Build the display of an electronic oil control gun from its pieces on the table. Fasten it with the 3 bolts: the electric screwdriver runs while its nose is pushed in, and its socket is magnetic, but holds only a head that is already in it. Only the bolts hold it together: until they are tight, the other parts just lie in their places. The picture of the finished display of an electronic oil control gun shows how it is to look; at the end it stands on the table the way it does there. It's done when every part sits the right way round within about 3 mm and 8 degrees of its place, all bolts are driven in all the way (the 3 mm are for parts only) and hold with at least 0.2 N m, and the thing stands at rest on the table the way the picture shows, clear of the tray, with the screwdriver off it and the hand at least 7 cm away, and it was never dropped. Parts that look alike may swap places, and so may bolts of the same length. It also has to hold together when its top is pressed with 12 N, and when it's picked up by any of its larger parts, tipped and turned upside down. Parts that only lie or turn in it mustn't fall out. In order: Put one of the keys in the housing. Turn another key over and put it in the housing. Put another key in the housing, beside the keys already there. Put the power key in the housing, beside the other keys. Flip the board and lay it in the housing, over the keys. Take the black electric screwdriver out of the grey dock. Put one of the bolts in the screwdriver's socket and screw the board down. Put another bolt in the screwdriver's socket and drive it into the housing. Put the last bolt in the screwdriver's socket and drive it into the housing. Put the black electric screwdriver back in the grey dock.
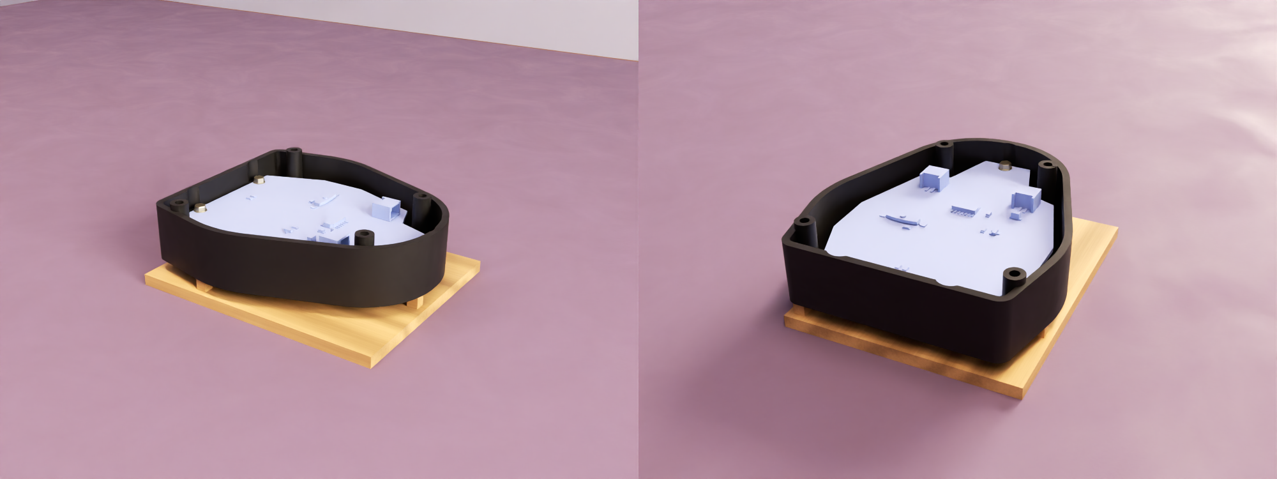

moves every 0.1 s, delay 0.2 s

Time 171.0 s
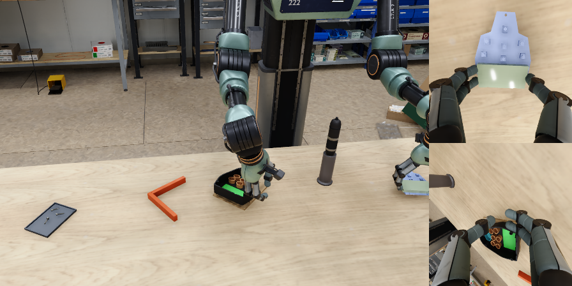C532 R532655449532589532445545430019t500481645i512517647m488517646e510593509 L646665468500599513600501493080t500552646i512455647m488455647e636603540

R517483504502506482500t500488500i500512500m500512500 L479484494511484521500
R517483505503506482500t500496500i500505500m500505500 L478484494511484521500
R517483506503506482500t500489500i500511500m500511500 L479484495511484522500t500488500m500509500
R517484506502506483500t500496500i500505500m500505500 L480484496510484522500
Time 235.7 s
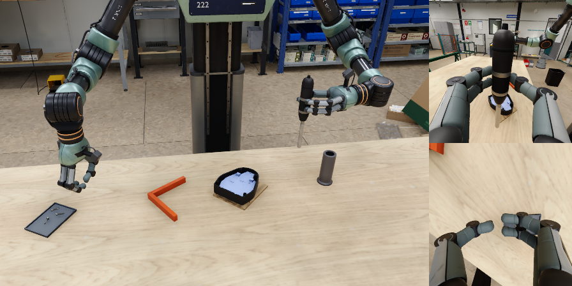C532 R407655448501600500461500408006t500484627i512507628m488507628e402595527 L558609482405500469469501595024t500522645i512481646m488480646e607593578

Ri500510505 L502499501 B501455500
Rt500496505 B501466500
Rm500504501 B500481499
hold
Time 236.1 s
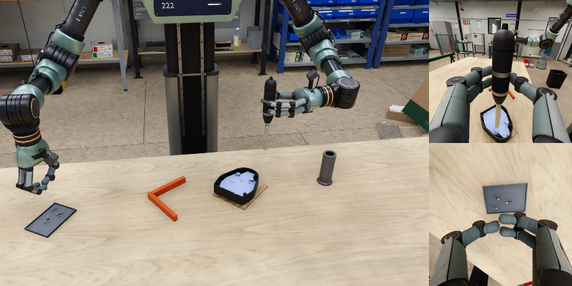C532 R383655445501600500460501408001t500489628i512508629m488508629e378595524 L534609479405500469469501595024t500522645i512481646m488480646e584593575

hold
hold
hold
hold
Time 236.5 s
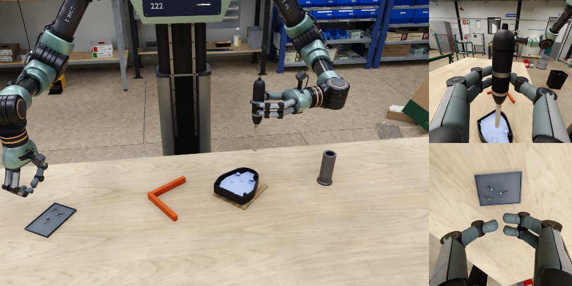C532 R378655445501600500460500408007t500488629i512512630m488511630e374596524 L530609478405500469469501595024t500522645i512481646m488480646e579593574

hold
hold
hold
hold
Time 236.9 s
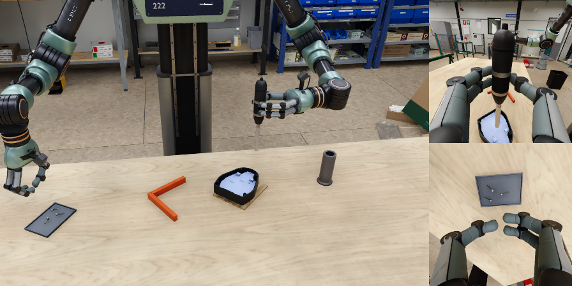C532 R378655445501600500460501408007t500488629i512512630m488512630e374595524 L530609478405500469469501595024t500522645i512481646m488480646e579593574

hold
hold
hold
hold
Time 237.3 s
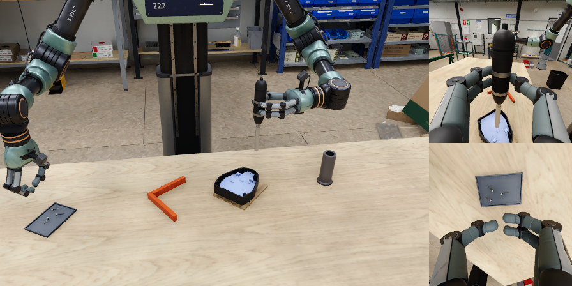C532 R378655445501600500460500408007t500488629i512512630m488512630e374595524 L530609478405500469469501595024t500522645i512481646m488480646e579593574

hold
hold
hold
hold
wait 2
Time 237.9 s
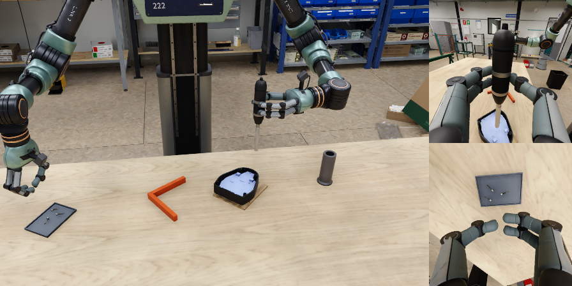C532 R378655445501600500460500408007t500488629i512512630m488512630e374595524 L530609478405500469469501595024t500522645i512481646m488480646e579593574

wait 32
Lm500523491
hold
hold
hold
hold
hold
hold
hold
hold
hold
hold
hold
R501502500500495500500
R502506498500489500500
R502510494500483500500
R502513491500477500500
R502515490500473500500
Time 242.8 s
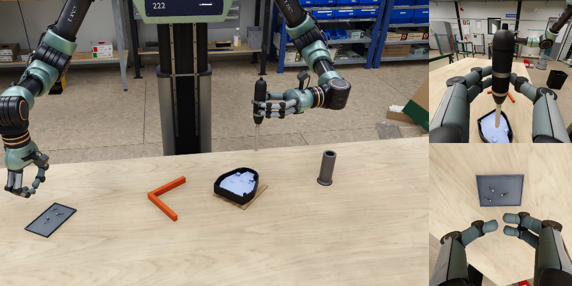C532 R379656444501600500468501405007t500488629i512512630m488512630e375596523 L530609478405500469469501595024t500522645i512481646m488480646e579593574

R501516492500472500500
R501515492499471500500
R501515491499471500500
R502514490500472500500
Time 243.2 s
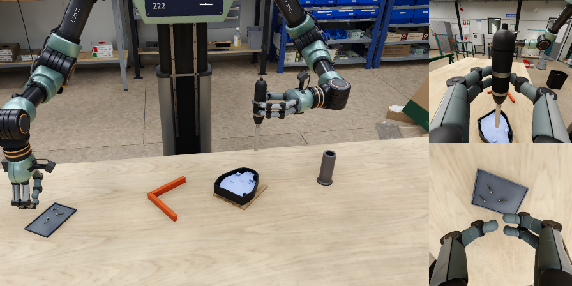C532 R379663440501600501505501400007t500488629i512512630m488512630e380597519 L530609478405500469469501595024t500522645i512481646m488480646e579593574

R502513490500474500500
R502510493499480500500
R502507497499486500500
R501503500500493500500
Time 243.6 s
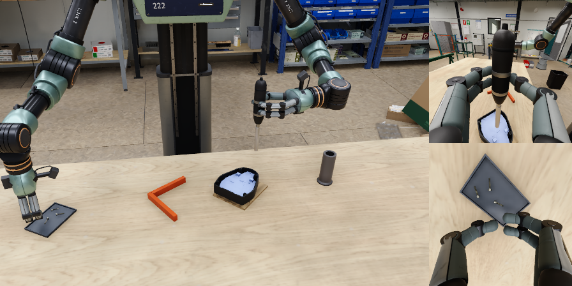C532 R380669435501600501544501410007t500488629i512512630m488512630e385598513 L530609478405500469469501595024t500522645i512481646m488480646e579593574

hold
hold
hold
hold
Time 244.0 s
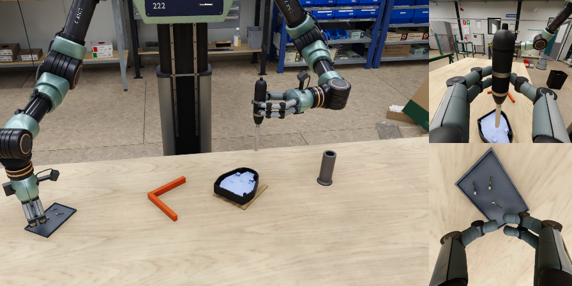C532 R380672434501600501556501417007t500488629i512512630m488512630e387598512 L530609478405500469469501595024t500522645i512481646m488480646e579593574

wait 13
R500500501
R503504503499499500500
R507509506
R507510507500499500500
R505510506
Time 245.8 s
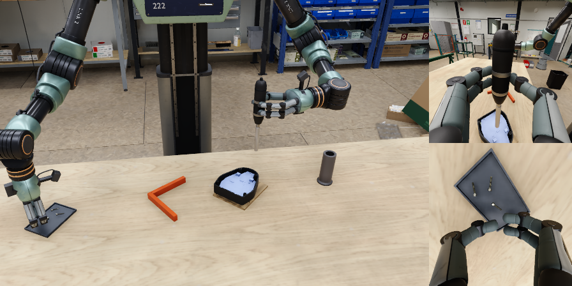C532 R381673435501600501556500417007t500488629i512512630m488512630e387598512 L530609478405500469469501595024t500522645i512481646m488480646e579593574

R502509504
R500508502
hold
R500501501
